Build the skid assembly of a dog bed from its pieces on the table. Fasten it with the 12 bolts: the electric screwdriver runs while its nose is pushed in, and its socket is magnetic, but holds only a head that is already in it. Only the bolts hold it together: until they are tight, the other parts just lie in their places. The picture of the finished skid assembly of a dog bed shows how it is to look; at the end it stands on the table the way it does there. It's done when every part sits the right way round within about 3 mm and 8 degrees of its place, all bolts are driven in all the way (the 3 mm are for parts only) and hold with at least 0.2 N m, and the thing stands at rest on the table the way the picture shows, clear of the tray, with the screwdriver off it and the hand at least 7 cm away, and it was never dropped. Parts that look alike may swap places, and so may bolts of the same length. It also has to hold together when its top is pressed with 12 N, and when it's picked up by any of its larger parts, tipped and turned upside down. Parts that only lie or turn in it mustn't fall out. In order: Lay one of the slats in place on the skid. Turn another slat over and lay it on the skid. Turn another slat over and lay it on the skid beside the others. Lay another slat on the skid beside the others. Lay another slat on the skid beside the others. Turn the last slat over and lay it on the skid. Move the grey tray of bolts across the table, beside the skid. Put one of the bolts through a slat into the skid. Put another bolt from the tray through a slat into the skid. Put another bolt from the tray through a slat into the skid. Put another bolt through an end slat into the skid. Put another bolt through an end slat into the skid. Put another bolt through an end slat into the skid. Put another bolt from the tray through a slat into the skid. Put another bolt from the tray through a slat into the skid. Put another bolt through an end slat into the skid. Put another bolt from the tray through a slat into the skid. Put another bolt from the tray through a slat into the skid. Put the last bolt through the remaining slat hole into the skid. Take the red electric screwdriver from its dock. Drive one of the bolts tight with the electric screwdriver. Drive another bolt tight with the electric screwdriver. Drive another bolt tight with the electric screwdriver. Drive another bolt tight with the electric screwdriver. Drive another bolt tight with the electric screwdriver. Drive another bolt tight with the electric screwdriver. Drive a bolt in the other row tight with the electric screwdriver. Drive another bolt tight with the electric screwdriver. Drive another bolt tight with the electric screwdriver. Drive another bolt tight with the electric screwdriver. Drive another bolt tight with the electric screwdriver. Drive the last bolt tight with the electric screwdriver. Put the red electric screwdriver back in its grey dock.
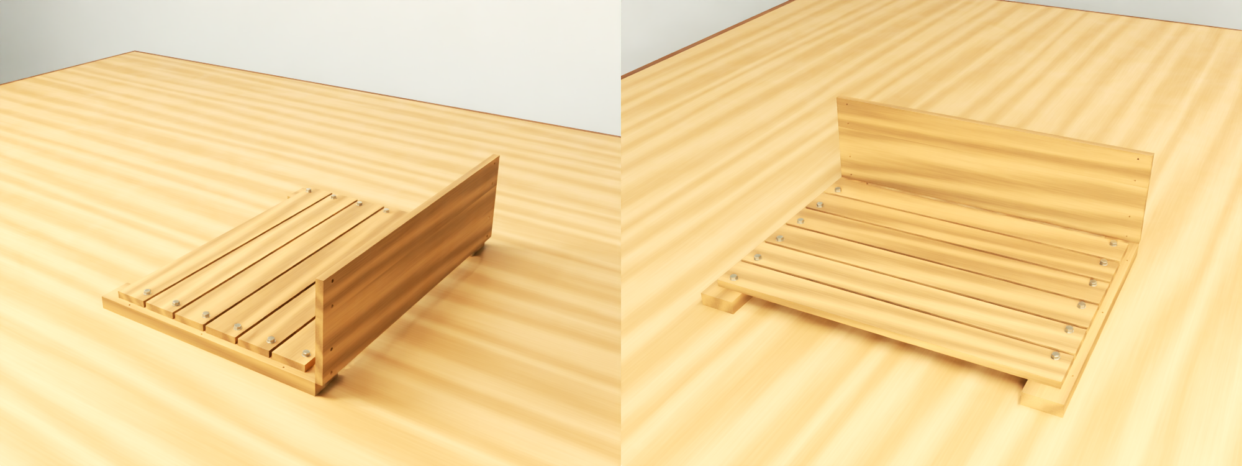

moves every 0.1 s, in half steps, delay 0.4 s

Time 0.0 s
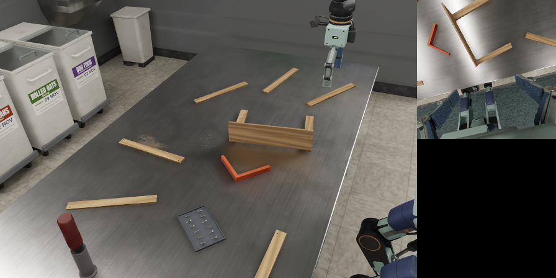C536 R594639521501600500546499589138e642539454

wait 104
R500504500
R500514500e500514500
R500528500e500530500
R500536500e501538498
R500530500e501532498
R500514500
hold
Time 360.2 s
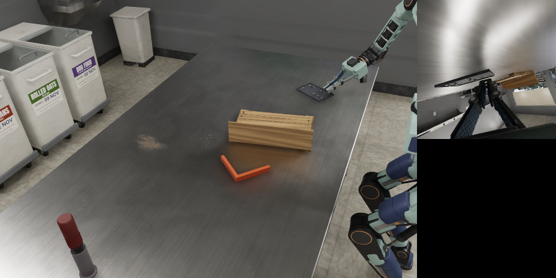C536 R625703615419545462543500410006e688600591

R465490453513500466500
R467490453513500466500
R467492453515498467500
R467494453515498467500
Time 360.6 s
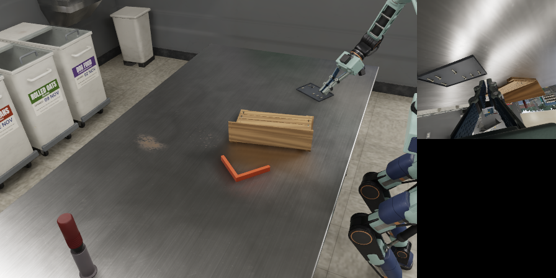C536 R618700605432566468543500410006e676580580

R465496453513500466500
R465496453513500466500
R466494451516500465500
R468494451515500467500
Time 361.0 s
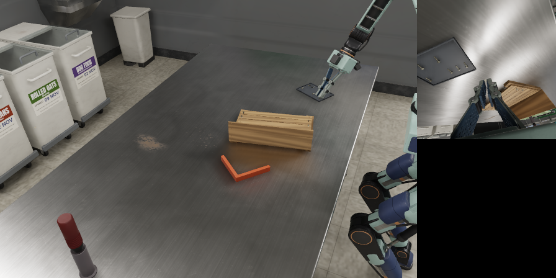C536 R611698595451584476543499410006e663566566

R468494449515500467500
R468496451515500467500
R465498453515500467500
R467502453513500466500
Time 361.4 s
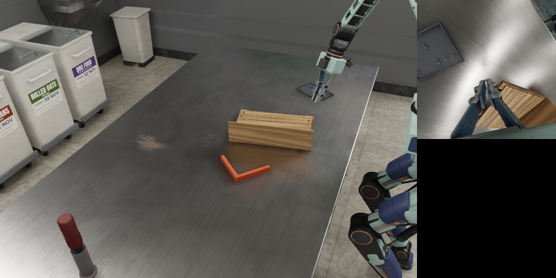C536 R603696583476596488543499410006e646558545

R465504453513500466500
R470508456514500471500
R477514463512500477500
R485520476507500485500e464526475
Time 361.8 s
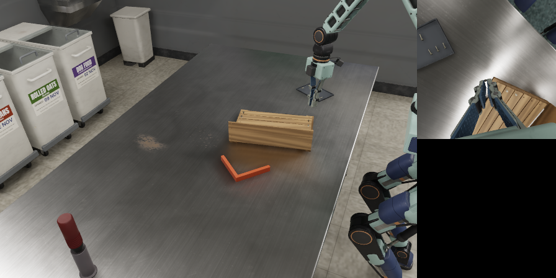C536 R596695573500600498543499410006e631560528

R493522489
R501516498
hold
R501502498500500500500
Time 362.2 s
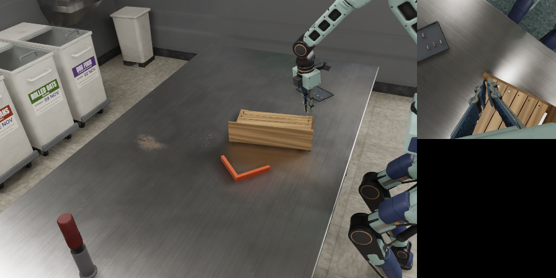C536 R590697565520598508542499409006e620567517

hold
R500500500
hold
hold
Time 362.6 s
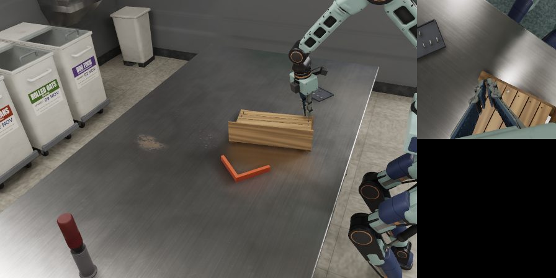C536 R590700564521597508542498409006e619567518

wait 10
R500504500502500501500
R500506500504500501500
R500506500504500501500
R500504500504500501500
R500504500501500504500
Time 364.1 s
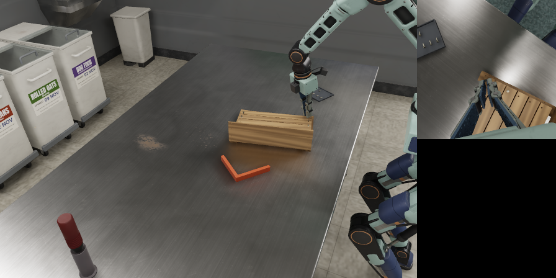C536 R590700564521597508542499409006e619568518

hold
R500500500495500503500
R500502500492500499500
R500502500493500496500
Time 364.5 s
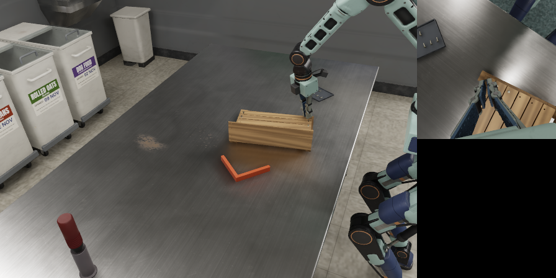C536 R590702564519598511542502409006e618568516

R500502500499500491500
R501502498503500491500
R501502498506500494500
R502500501509500499500
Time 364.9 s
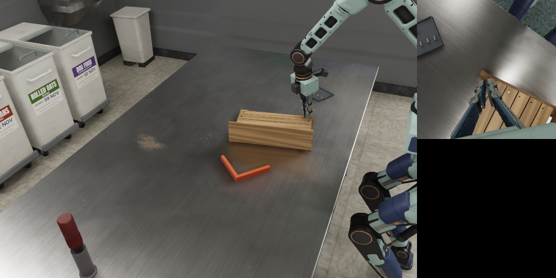C536 R590702564520598506542497409006e618568519

R502500501509500503500
R502500501506500506500
R499502502504500508500
R499502502497500508500
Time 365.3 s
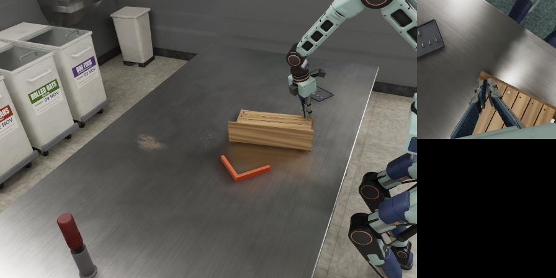C536 R589702564524597510542499409006e616570517

R500502500494500504500
R500502500494500498500
R500502500497500495500
R500504500499500496500
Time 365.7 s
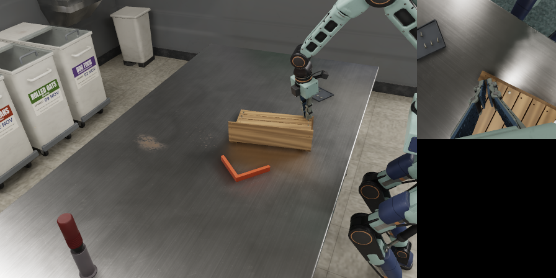C536 R590702564519597514542504410006e617568514

hold
hold
hold
hold
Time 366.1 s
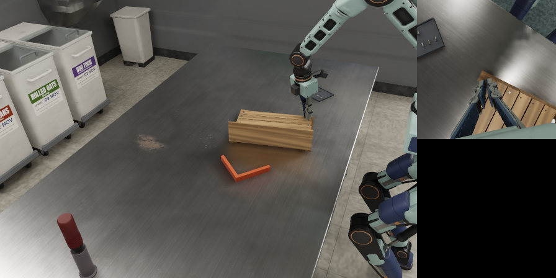C536 R590702564521597510542501409006e617569517

hold
Re485512470
hold
hold
hold
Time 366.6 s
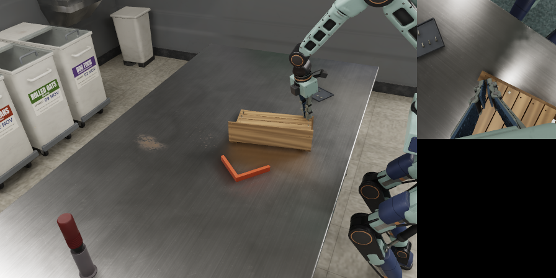C536 R590702564521597510542501409006e617569517

hold
hold
hold
hold
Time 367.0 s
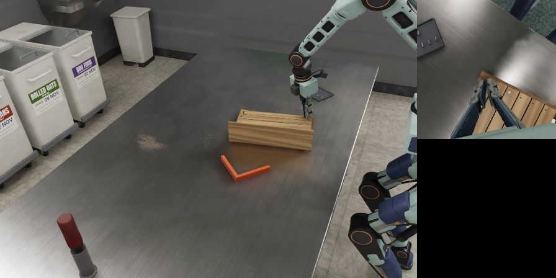C536 R590702564521597510542501409006e616570513

hold
hold
hold
hold
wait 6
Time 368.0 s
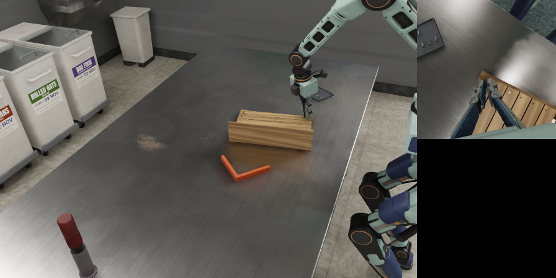C536 R590702564521597510542501409006e616570513

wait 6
R500504500500500500514
R500504500500500500505
hold
hold
hold
hold
R501502498
R499496497
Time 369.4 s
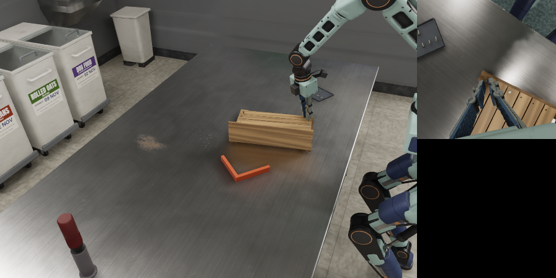C536 R589702564520597510542501409011e616570513

R499488497
R497482497
R497482501499494502500
R501486509496482505500
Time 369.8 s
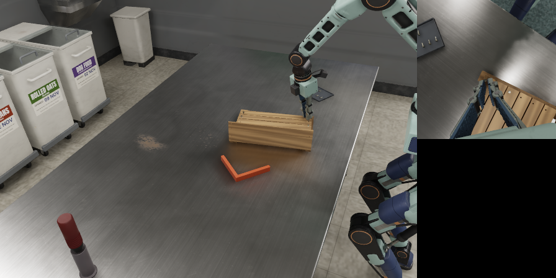C536 R589702564521597510542501409011e616570513

R507490517492474510500
R509494522492470512500
R509494522492466512517
R509496522492464512500
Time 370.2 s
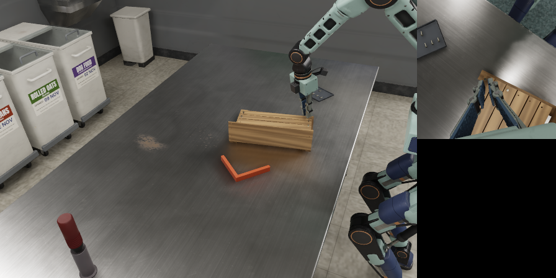C536 R589699564519598510545501411011e619567513

R510498520490466511500
R508498522488466511500
R508498522488466511500
R509498522487466508500
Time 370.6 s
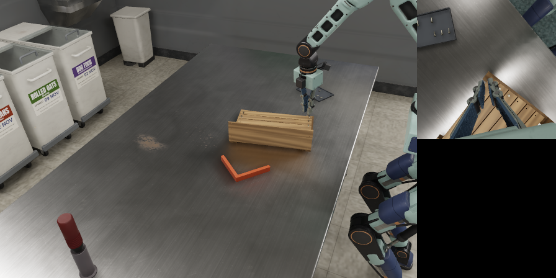C536 R591697568509599508565500424018e626562522

R509500522487466506500
R509500522487466506500
R509498522485466508500
R510498520485466506500
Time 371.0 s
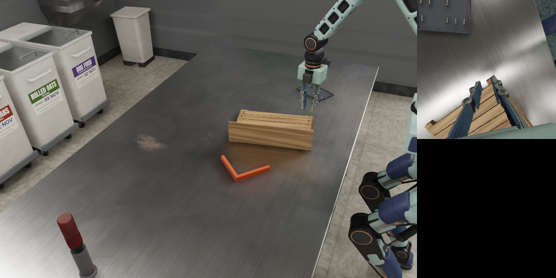C536 R593697573500600500582500443028e633560533

R508500520486466504500
R509502518484464503500
R508502520484466503500
R509500522485466501500
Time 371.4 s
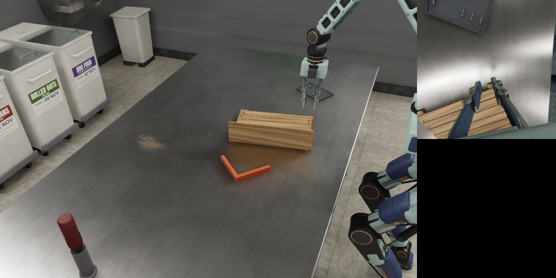C536 R594697577497600491593500463028e636561541

R510500520485466501500
R510502520485466499500
R510502520485466499500
R509502522486466497500
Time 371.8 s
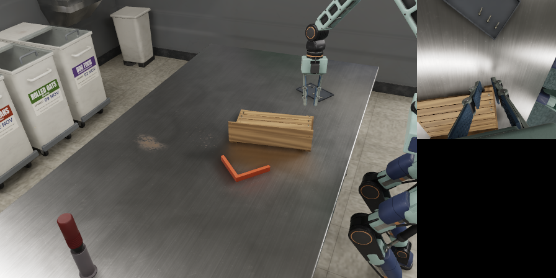C536 R596697582499597477600500492028e638567552

R511502523485466495500
R510502520485464495500
R510502520487466496500
R510500520487466494500
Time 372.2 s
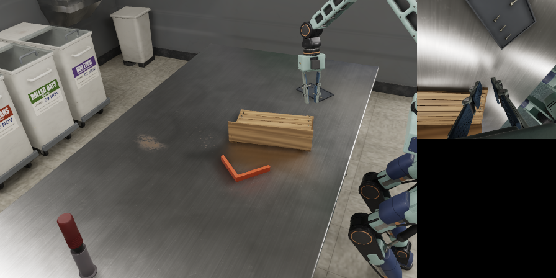C536 R598697586505595468599500515028e638572558

R510500520488466492500
R510502520488466492500
R511502523488464492500
R511504523489464490500
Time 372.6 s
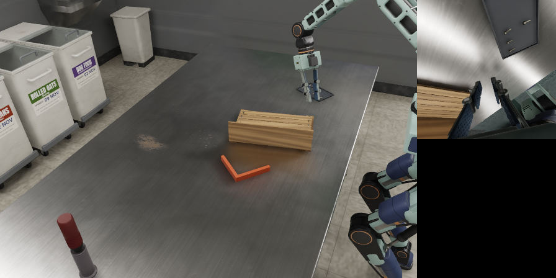C536 R601697591519590460590500543028e634583566

R510504520489466490500
R510502520489466488500
R512500521492466487500
R511502523492466487500
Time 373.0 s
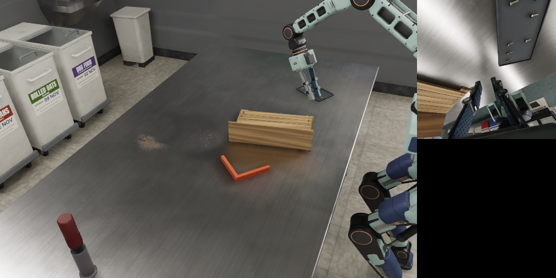C536 R603697596535584459576500565028e629593570

R511502523494466487500
R511504523494464487500
R510502520494464485500
R509504522494466485500
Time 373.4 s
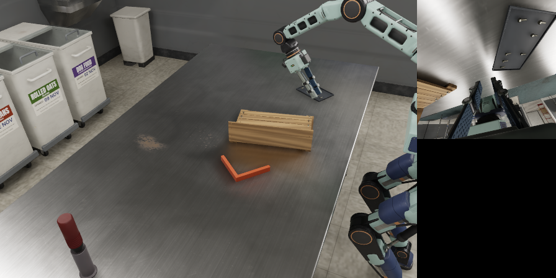C536 R605698601553577464557499582028e623603570

R509504524496464486500
R511502523499466485500
R512502521499464485500
R511504523499464485500
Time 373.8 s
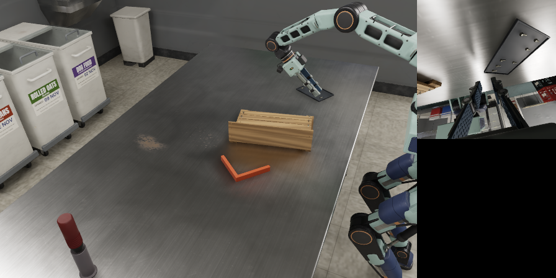C536 R607698605566571474537500593028e619609569

R509502522501466485500
R509504524501466484500
R509502524501466484500
R507504523503464486500
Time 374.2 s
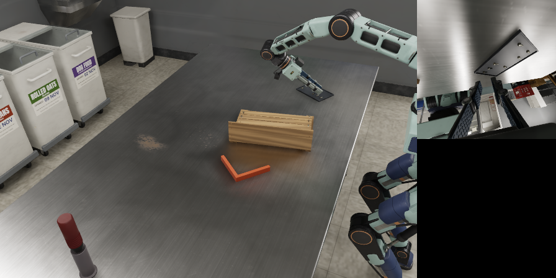C536 R610699610578562492511500599028e614613565

R509504524504464487500
R509506522504466487500
R509508522504466487500
R508510522506468487500e489492482
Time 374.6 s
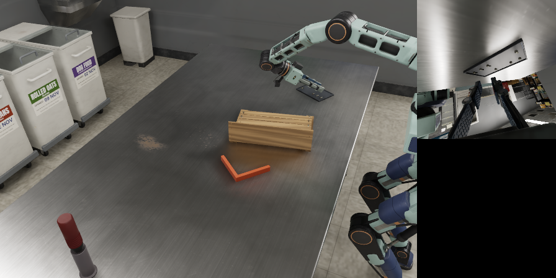C536 R612700615584553512486500599028e610614561

R505512516505476491500
R503516509502488494500
R501514503
R500508500
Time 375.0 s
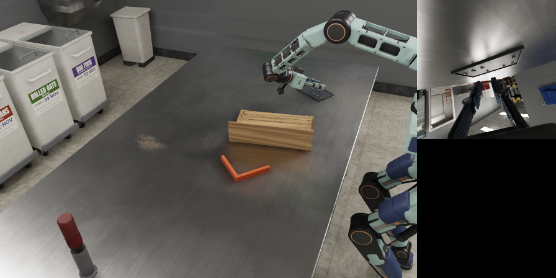C536 R614701620582542538458500591028e606611554

hold
hold
hold
hold
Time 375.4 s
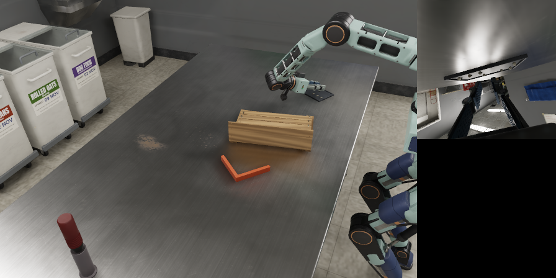C536 R614704622580538546451500587028e605613554

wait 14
R500500500500500500483
R500502500
R502506501
R502508501
R500508500
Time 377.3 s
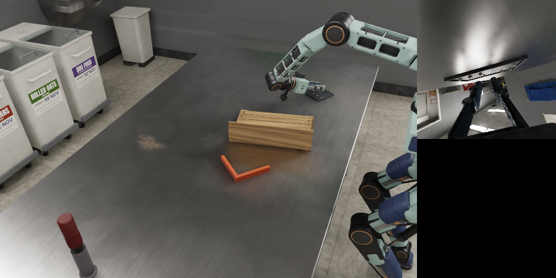C536 R615704622580539546451500587028e605612554

R498508499
R499510497
R501510498
R500508500
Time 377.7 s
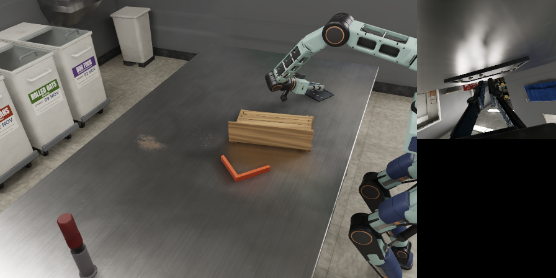C536 R615705622580539546451500587011e605613554

R500504500502500501500
R502502501502500501489
hold
hold
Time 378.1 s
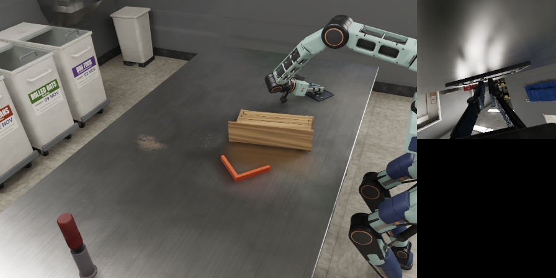C536 R615707622580539545451500587011e605615554

hold
hold
hold
hold
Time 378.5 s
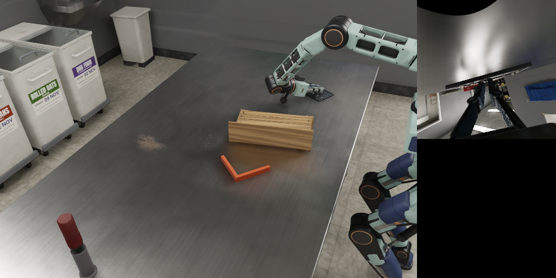C536 R615707622580538546451499587011e605615554

hold
hold
hold
hold
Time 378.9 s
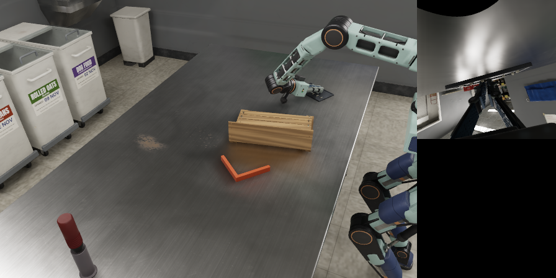C536 R615708622580538546451499587006e605615554

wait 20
R500494500
R498482499
R495474484496500507500
R488476460490500516500
R480480441486500523500
R476482427485502527500
R476484420482502530500
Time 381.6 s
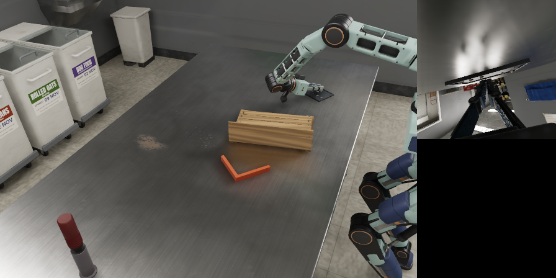C536 R614705621580539546451499587006e605614554

R475486416481502532500
R474488413481502532500
R471492410481502532500
R469494410478502533500
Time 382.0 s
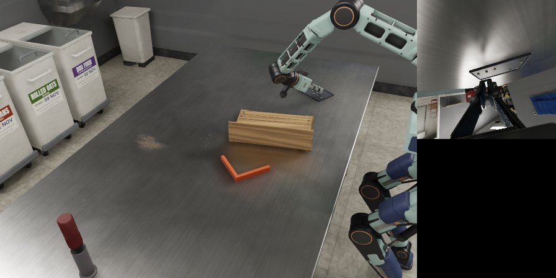C536 R610701608571557542450499587006e609597550

R469492410478502533500
R471492410478502533500
R469494411481502532500
R468494413481502532500e552458490
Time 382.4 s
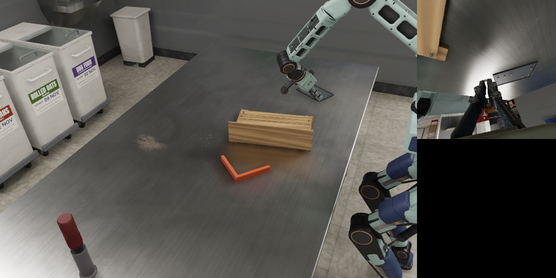C536 R604698587552579531450499587006e620576544

R470492414479500531500
R470492412478500533500
R470494412480500533500
R470498412480502533500
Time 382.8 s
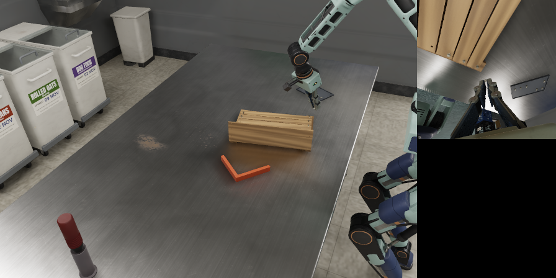C536 R597697567532593519451499587006e630565540

R469500411478502533500
R469502416479500531500
R472504419482500530500
R475510430485500527500
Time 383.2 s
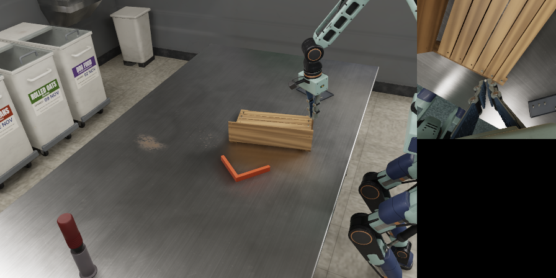C536 R591695548508600505451499587006e640558537

R480516445487500521500
R487520464489500513500
R492522485
R497516495
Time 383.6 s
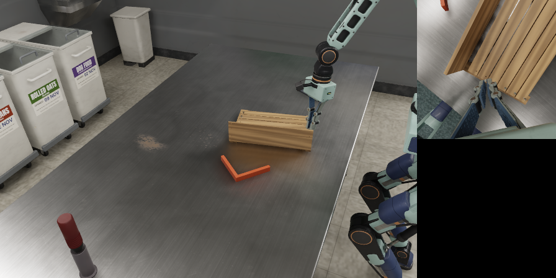C536 R586696532488599494452500588006e644555537

R500508500
hold
hold
hold
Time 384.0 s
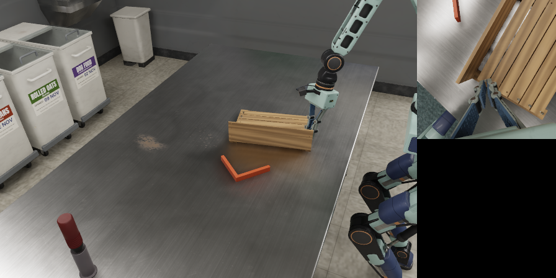C536 R583700526481597488452501587006e643557539

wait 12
R500502500
R500506500502500501500
R500506500503500499500
R500506500503500499500
R500504500504500501500
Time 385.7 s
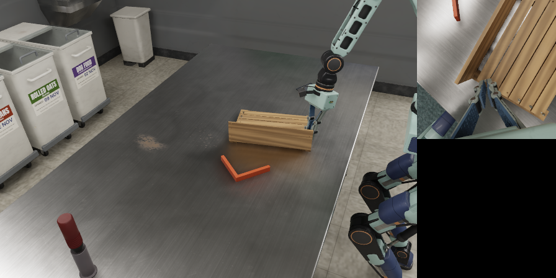C536 R584700526481597488452501588006e642558540

R500502500503500503500
R498500499500500506500
R498500499496500507500
R498500499492500504500
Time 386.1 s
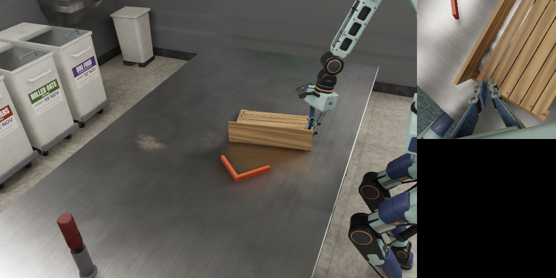C536 R584702526481598490452499587006e641558538

R498500499492500497500
R500502500494500494500
R500502500496500492500
R500502500503498492500
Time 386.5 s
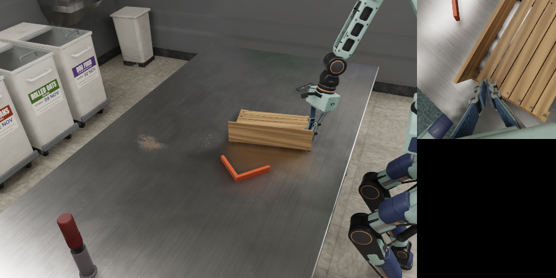C536 R584702526477597488452499588006e642558540

R502502501507498492500
R500502500509500497500
R502502501510500501500
R502502501506500506500
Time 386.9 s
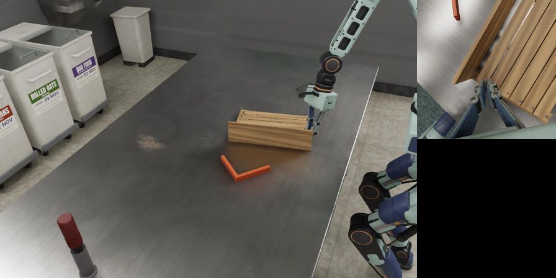C536 R583702526483598486451504587006e641559542

R500502500504500508500
R500502500499500504500
R500502500494500500500
hold
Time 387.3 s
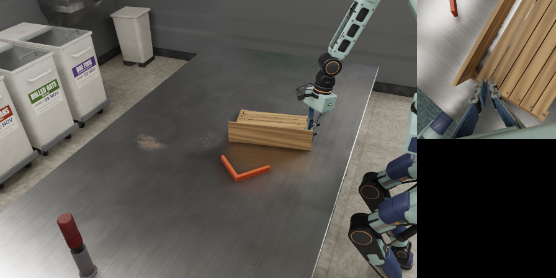C536 R583702526483598492451499587006e639558537

R500502500496500499500
hold
hold
hold
